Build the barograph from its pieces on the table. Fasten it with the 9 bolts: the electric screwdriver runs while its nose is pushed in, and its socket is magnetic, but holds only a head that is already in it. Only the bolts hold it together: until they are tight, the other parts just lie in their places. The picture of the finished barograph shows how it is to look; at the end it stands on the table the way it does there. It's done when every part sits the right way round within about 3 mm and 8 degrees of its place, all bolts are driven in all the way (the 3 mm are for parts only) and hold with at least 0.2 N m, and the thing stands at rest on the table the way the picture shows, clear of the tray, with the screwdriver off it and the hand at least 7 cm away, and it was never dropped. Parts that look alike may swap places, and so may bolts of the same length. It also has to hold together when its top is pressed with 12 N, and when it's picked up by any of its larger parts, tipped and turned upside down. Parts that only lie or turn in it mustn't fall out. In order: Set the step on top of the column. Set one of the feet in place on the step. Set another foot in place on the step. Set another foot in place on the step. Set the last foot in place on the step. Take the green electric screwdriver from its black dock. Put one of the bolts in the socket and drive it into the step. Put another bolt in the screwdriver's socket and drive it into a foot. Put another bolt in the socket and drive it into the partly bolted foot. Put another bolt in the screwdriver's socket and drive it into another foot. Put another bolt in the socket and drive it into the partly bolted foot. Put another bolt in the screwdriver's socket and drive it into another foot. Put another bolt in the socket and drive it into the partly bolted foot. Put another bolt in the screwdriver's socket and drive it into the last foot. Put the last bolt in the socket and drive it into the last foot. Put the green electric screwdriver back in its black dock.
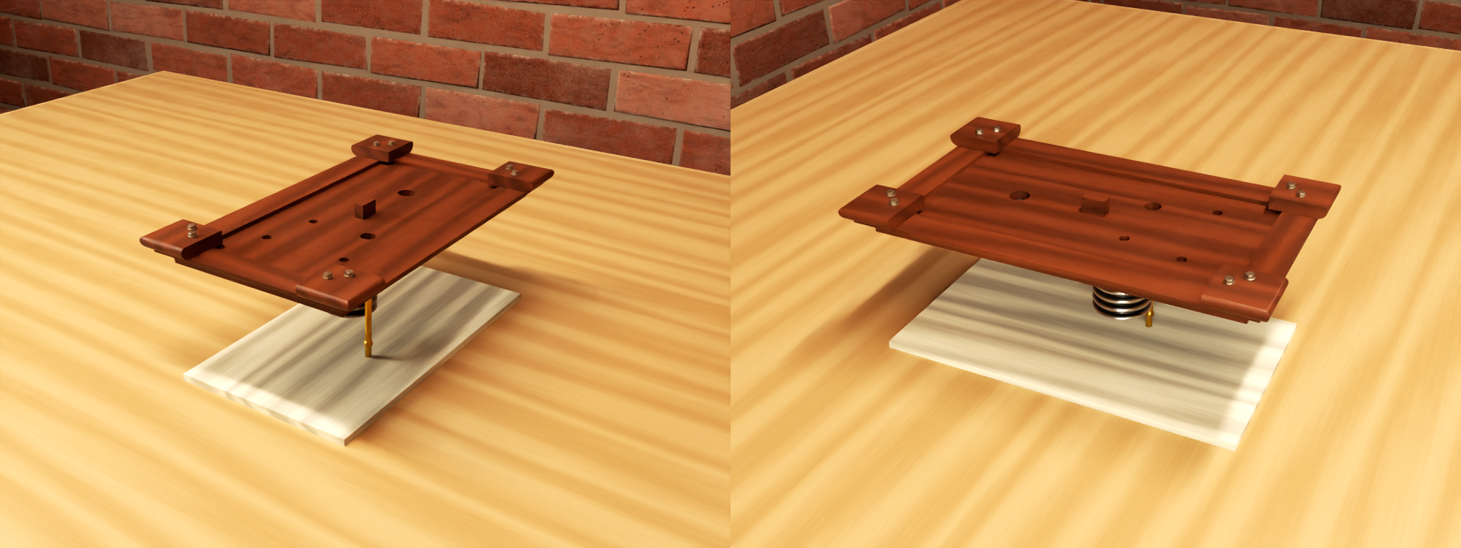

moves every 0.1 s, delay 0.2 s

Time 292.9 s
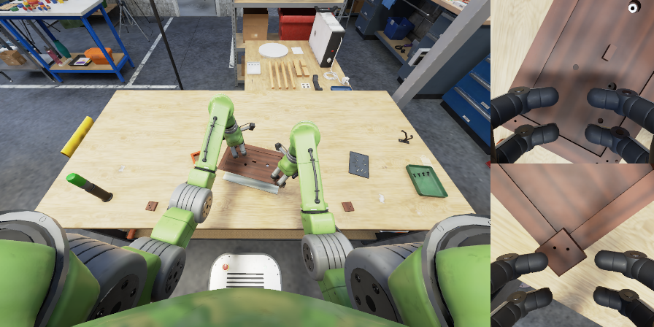C557 R541653332497600500574502567037t518473631i518527631m482526631r482474631e547613259 L488650364522597511530504405023t518520631i518480631m482481631r482520631e457618284

R530504503502462499500e505501504 L458507462504464496500t500505500i500494500m500494500r500505500
R530505502501462499500 L457514458505462495500t500501500i500499500m500499500r500501500
R530506499501462499500e505501502 L459521456506464494500t500505500i500495500m500495500r500505500e490522430
R529507497501462499500e505501499 L463528457506467494500t500506500i500494500m500494500r500507500
R530508495501461499500 L470528464506472495500e499511438
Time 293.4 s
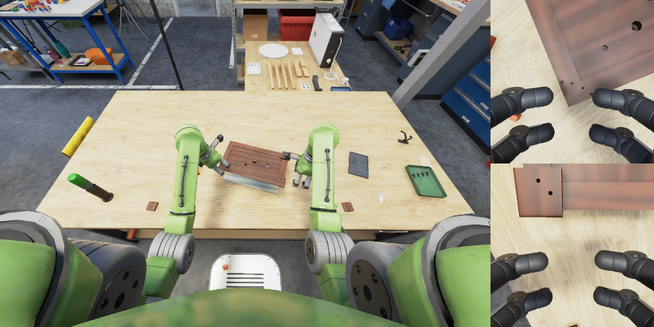C557 R559656334498600500506500600037t518473631i518527631m482526631r482474631e550615261 L462655343515592535588504452033t518525631i518475631m482476631r482524631e449629251

R531509494501461499500e506509500 L477525472505480497500
R531509495501462499500 L485517482503488499500
R531510494501462499500e506509500 L493510491501494499500
R531510494501461499500 L498504497500497500500e500496493
R531512493501461499500r500499500 L499501499
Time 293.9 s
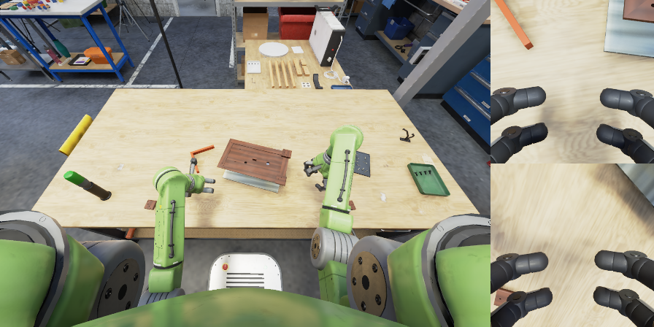C557 R575657333498600500443499582037t518473631i518527631m482526631r482474631e553615262 L451662331507589545599501483044t518530631i518470631m482470631r482531631e449629229

R531511492501462499500
R530512490500462498500
R529513489501461498500
R529515487501461499500
R529516484500462499500
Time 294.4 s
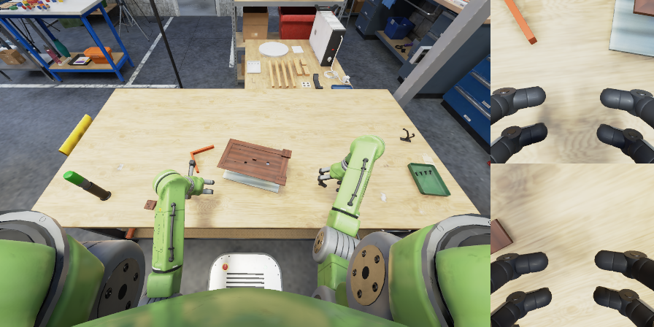C557 R593664327499600500401499515037t518473631i518527631m482526631r482473631e558623263 L451663331506589545599501485044t518530631i518470631m482470631r482531631e449628228

R528517483500462499500
R527517483500462499500e505511496
R526516483501463498500
R522514485501468498500
R517510488500475499500
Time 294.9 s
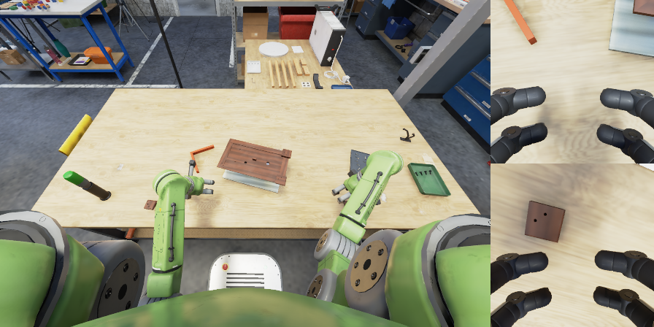C557 R607673320499600499412499452037t518473631i518527631m482526631r482473631e562630261 L451663331506589545599501485044t518530631i518470631m482470631r482531631e449628228

R511509492500483499500
R506510496500490499500
R503509498500495499500e499500499
R501507498
R499504499
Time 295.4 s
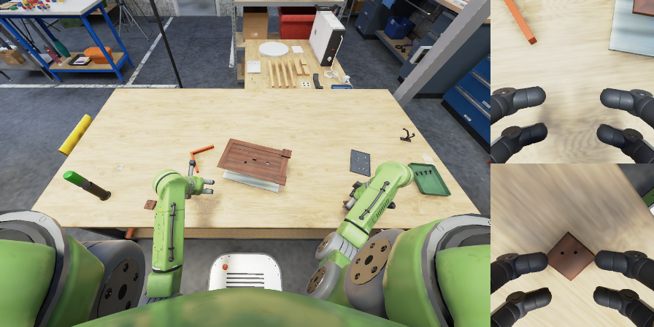C557 R614679315500600500434499424037t518473631i518527631m482526631r482473631e563633260 L451663331506589545599501485044t518530631i518470631m482470631r482531631e449628228

R499501499
hold
hold
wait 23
R500502500
R500505500
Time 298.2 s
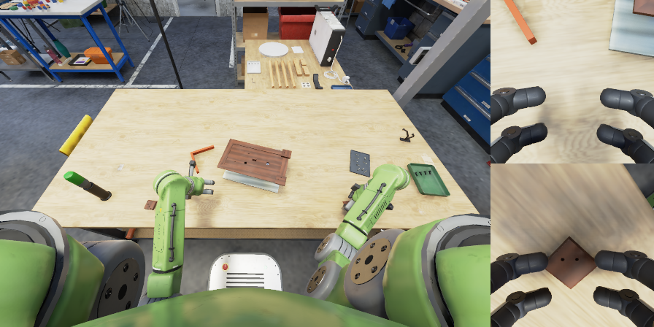C557 R614682315500600500435500424037t518473631i518527631m482526631r482473631e563633260 L451664331506589545599501485044t518530631i518470631m482470631r482531631e449628228

R500510500
R500514500
R500511500
R500507499
hold
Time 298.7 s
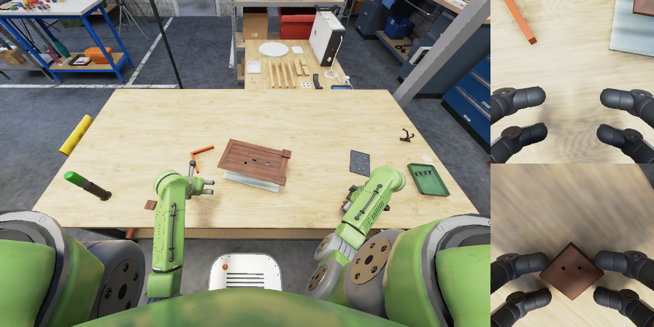C557 R615688315500600500435500424037t518473631i518527631m482526631r482473631e562635260 L451664331506589545599501485044t518530631i518470631m482470631r482531631e449628228

R499501499
Rt500504500i500496500m500496500r500504500
Rt500505500i500495500m500495500r500505500
Rt500505500i500495500
Ri500495500m500495500r500505500
Rt500502500i500495500m500495500r500505500
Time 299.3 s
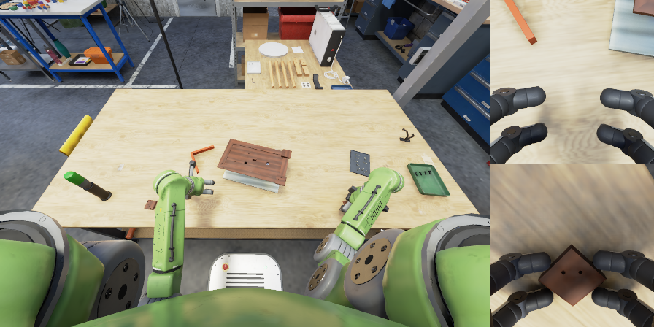C557 R615688316500600500435500424029t518478631i518522630m482522630r482477630e562635260 L451664331506589545599501485044t518530631i518470631m482470631r482531631e449628228

Rt500497500i500500501m500501500r500505500
Rt500500499i500497499m500497499r500503499
Rt500504497i500492496m500492496r500508496
Rt500508496i500487494m500487494r500512494
hold
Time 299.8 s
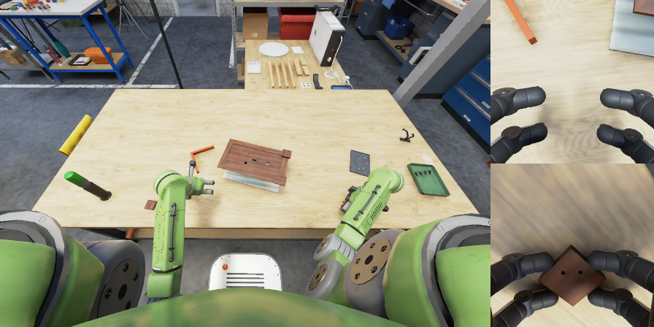C557 R615688316500600500435500424027t518477630i518521631m482521630r482480631e562635260 L451664331506589545599501485044t518530631i518470631m482470631r482531631e449628228

Rm500490496
Ri500490495
hold
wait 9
R500498499
R500492499
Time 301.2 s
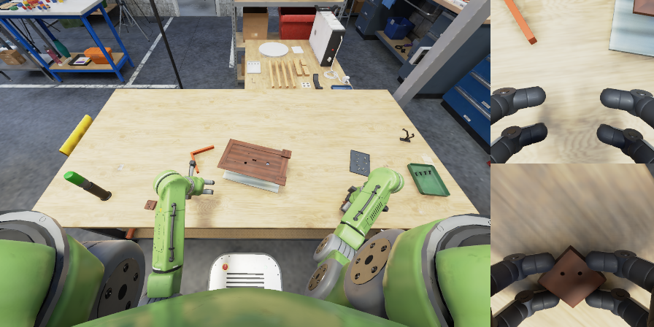C557 R615688315500600500435500424024t518478630i518519630m482519629r482481629e562635260 L451664331506589545599501485044t518530631i518470631m482470631r482531631e449628228

R500481500
R500466500
R500460499
R500468499
R500481500m500491497
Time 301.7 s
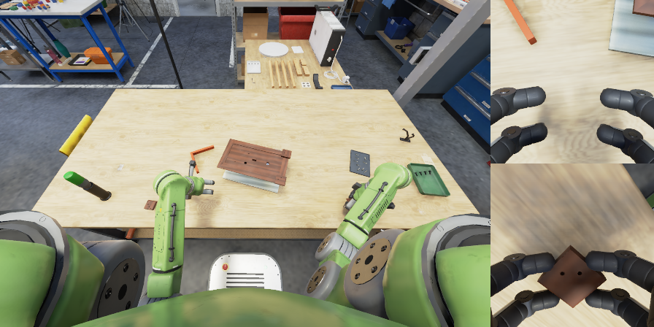C557 R615676315501600500435500424024t518479630i518519630m482519629r482481629e563631261 L451664331506589545599501485044t518530631i518470631m482470631r482531631e449628228

R500492500
hold
hold
R499499499
Rr500510496 B500501500
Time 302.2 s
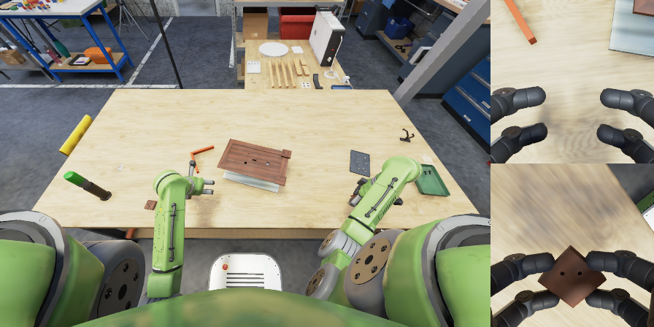C557 R615671315500600500435500424024t518479630i518519630m482519629r482481629e564629262 L451664331506589545599501485044t518530631i518470631m482470631r482531631e449628228

B500508500
L499500499 B500520500
B500532500
B501543500
B501552500
B500559500
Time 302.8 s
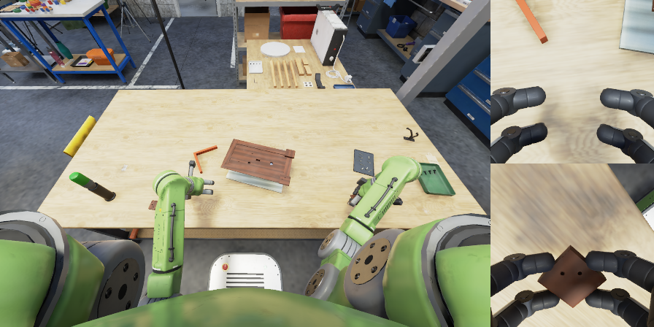C557 R613671316500600500435500424024t518479630i518519630m482519629r482480630e559629262 L449663331506589545599501485044t518530631i518470631m482470631r482531631e444628228

B500561500
B501559500
B501555500
Rt500507496 B500549500
B500540500
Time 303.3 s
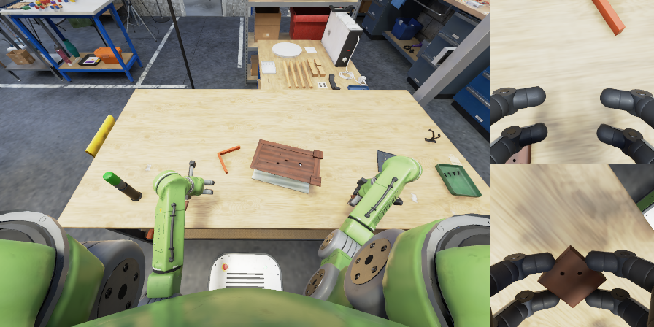C557 R615670316501600500435500424024t518479630i518519630m482519629r482480630e562629262 L451664331507589545599500485044t518530631i518470631m482470631r482531631e447628228

B500529500
B500516500
hold
R504502499500500501500
hold
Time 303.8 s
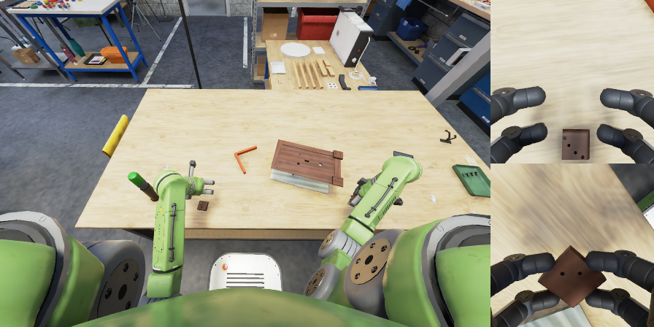C557 R616670315501600500435500424024t518479630i518519630m482519629r482481630e566629262 L452664331507589545599500485044t518530631i518470631m482470631r482531631e451628228

hold
hold
hold
hold
hold
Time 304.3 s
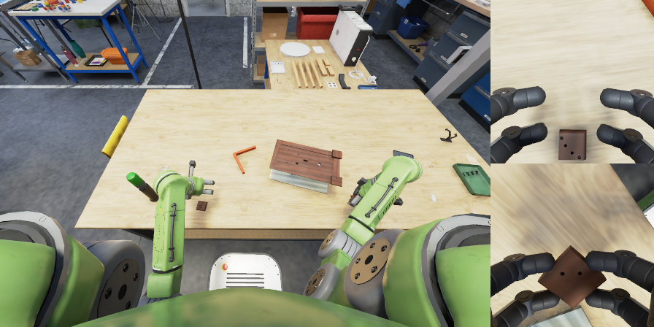C557 R615671315500600500435500424024t518479630i518519630m482519629r482481630e564629262 L451664331506589545599501485044t518530631i518470631m482470631r482531631e449628228

hold
hold
hold
hold
R499498499
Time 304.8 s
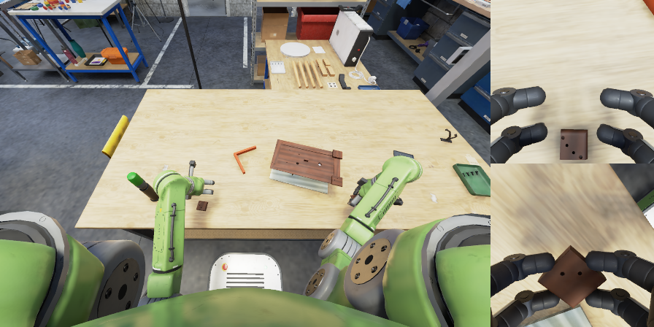C557 R615671315500600500435500424024t518479630i518519630m482519629r482481630e564629262 L451664331506589545599501485044t518530631i518470631m482470631r482531631e449628228

R500494499
R500486499
R500471499e502479502
R498460500e501467502 Le500500500
R495458503500501500500e500463502
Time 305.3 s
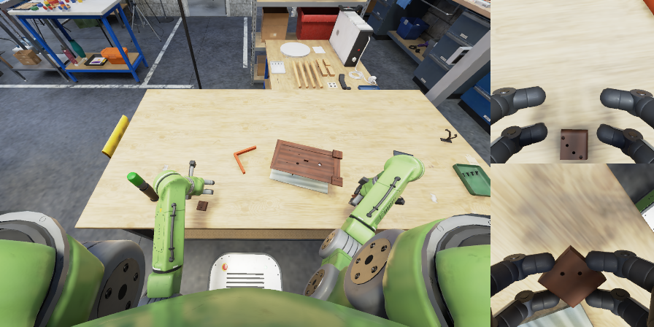C557 R615667315500600500435500424024t518479630i518519630m482519629r482481630e565625262 L451664331506589545599501485044t518530631i518470631m482470631r482531631e449627228

R489466508e498467503 Le500503501
R481480517500502500500
R473494524500504500500
R467497531500505500500
R462499535500506501500
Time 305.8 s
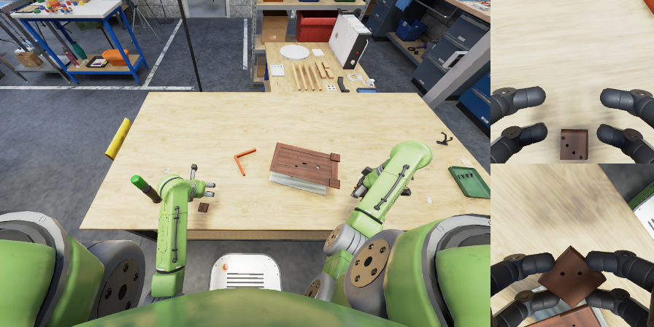C557 R609656321501600500433500426024t518479630i518519630m482519629r482481630e563617265 L451669331506589545599501485044t518530631i518470631m482470631r482531631e449634228

R460499536500506501500
R460500536501506500500
R460500536501506500500
R459500536501506501500
R459499537501506501500
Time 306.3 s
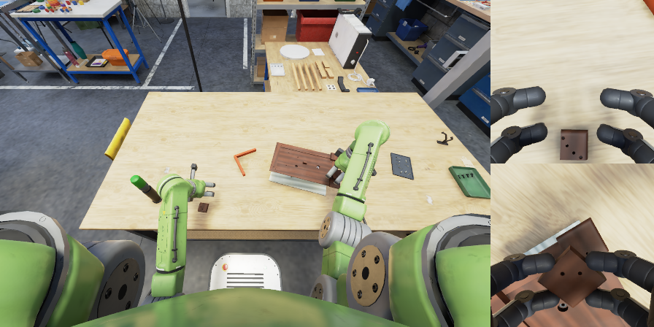C557 R586656343501600499424500435024t518479630i518519630m482519629r482481630e559613274 L451669331506589545599501485044t518530631i518470631m482470631r482531631e449633228

R460500537501505500500
R461499537501505500500t501507495
R461499536501506501500
R460499536501506501500t500507496m500492497
R460499536501506500500
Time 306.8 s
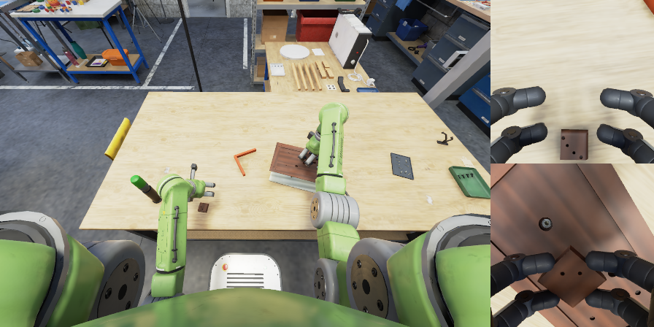C557 R564656364500600499417499444023t519479629i518519630m482518629r482481630e554608289 L451669330506589545599501485044t518530631i518470631m482470631r482531631e449633227

R461498536502506500500e485490532
R464498533502505500500 Le500500501
R471500526501504500500m500491497
R480503519501503500500
R489512510e495505509
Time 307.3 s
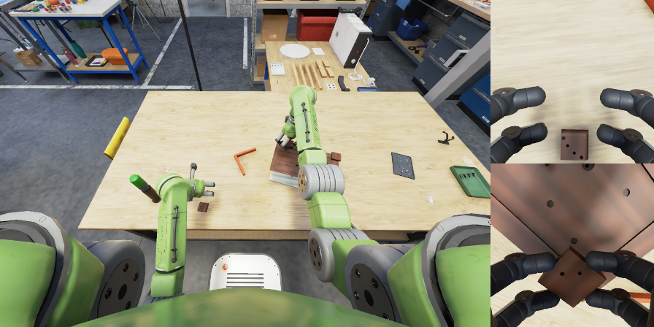C557 R545655381501600499413500452023t518479629i518519630m482519629r482481630e546599305 L451668330506589545599501485044t518530631i518470631m482470631r482531631e449633227

R496515504502501501500 Le500501501
R499512501
R500506500
hold
hold
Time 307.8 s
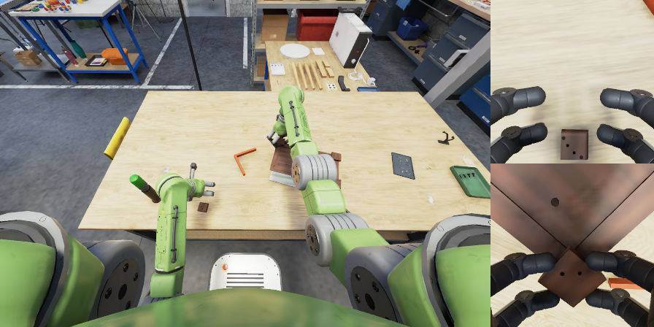C557 R540661385500600500411500454023t518479629i518519630m482519630r482481630e544600308 L451668330506589545599501485044t518530631i518470631m482470631r482531631e449632227

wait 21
Rt500506497
hold
hold
hold
hold
hold
hold
hold
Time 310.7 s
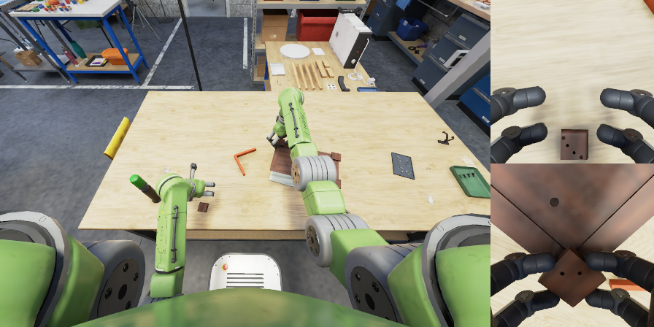C557 R540661385500600500411500454023t519479629i518519630m482519630r482481630e544600308 L451668330506589545599501485044t518530631i518470631m482470631r482531631e449632227

hold
hold
hold
hold
Ri500489494
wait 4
R500500499500500499500
R500501499500501499500
R500502499501502499500
R500502499501502498500m501491496
R500502499m501491496
R501503499m501491496
R501503499r501509497
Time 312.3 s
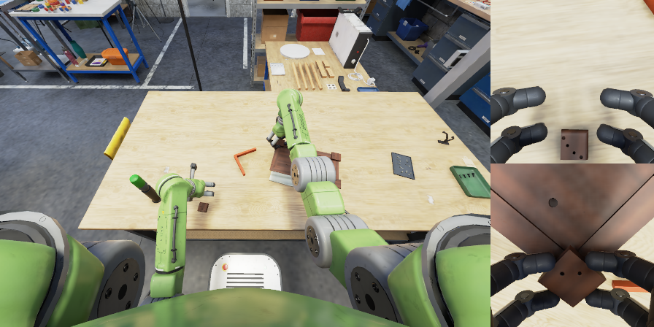C557 R540662385503600500410503456023t519479629i518519630m482519629r482481630e544601308 L451668330506589545599501485044t518530631i518470631m482470631r482531631e449632227

R500502499i501489495r501509497
Ri501489495m501491497r501509497
Rt500507498i500490497m500489496r500512495
Rr500512494
hold
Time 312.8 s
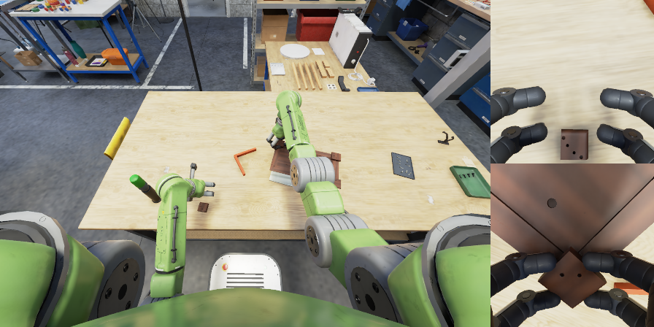C557 R541664385503600501410503456019t519480629i518516628m482517628r482482630e544602308 L451668330506589545599501485044t518530631i518470631m482470631r482531631e449632227

Rr500512494
Rt500504498i500495497m500494498r500507497
Rt500501500i500499500m500499500r500501500
Rt500499500i500501500m500501500r500499500
Rt500498500i500501500m500501500r500499500
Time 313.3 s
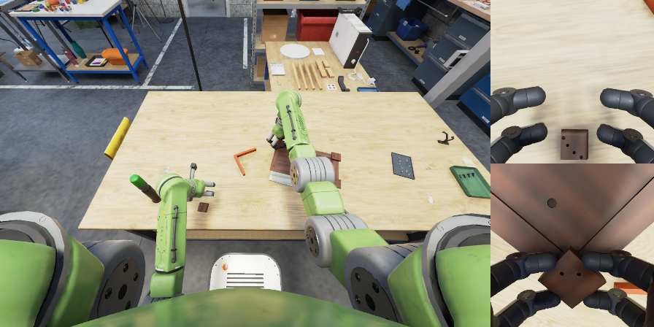C557 R541663385503600501410503456019t519480630i518516630m482516629r482482630e544602308 L451668330506589545599501485044t518530631i518470631m482470631r482531631e449632227

Rt500497500i500502500m500502500r500498500
Rt500497500i500502500r500498500
hold
Ri500502499m500501499
R500498499
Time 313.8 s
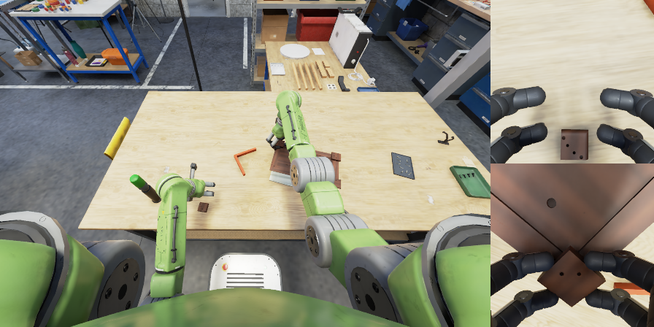C557 R541664385503600501410503456025t519477630i518518630m482519629r482479630e544602308 L451668330506589545599501485044t518530631i518470631m482470631r482531631e449632227

R500494498i500502500
R501487498t500499499m500502500r500498499
R501477499t500499500i500502501r500498500
R500475499i500503501m500502501
R500482499i500503501m500502502
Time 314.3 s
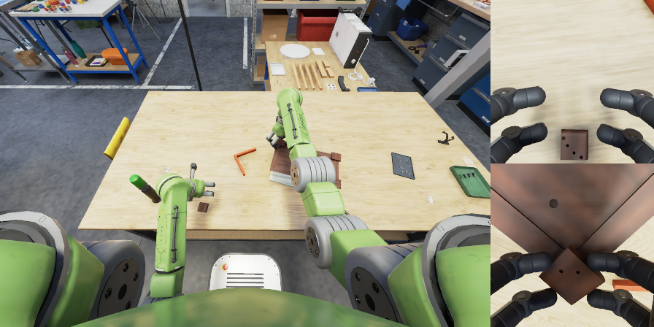C557 R541658385503600501410503456029t519476630i518521630m482521629r482477630e544600307 L451668330506589545599501485044t518530631i518470631m482470631r482531631e449632227

R500490499m500502502
Ri500502500m500502501r500499500
Ri500501500
hold
hold
